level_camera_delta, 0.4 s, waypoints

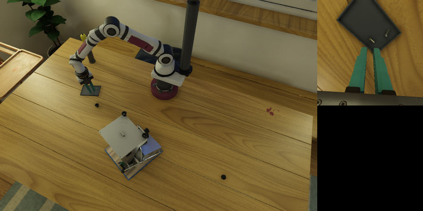R -406 1006 786, 7 100 0, 79 -6 60, 12. Camera 1054, 0 83 56, 100 1 0

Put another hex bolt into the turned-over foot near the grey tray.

R492504508504450502500
